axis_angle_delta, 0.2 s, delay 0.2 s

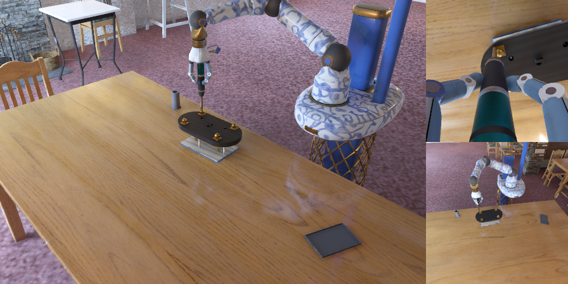R 367 -438 260, 1 1 -100, 66 75 2, 20, tips 0 -25 145, 15 10 145, -7 8 145. Base. Camera 1393 694 933, -59 -60 -54, -72 70 0

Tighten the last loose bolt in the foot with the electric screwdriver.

position: 0.0 0.0 -0.5; gripper: 2.0; thumb: 0.0 3.0 -1.7; index: -3.4 -2.2 -2.9; middle: 3.0 -2.2 -3.1
base: 0.0 0.0 0.0
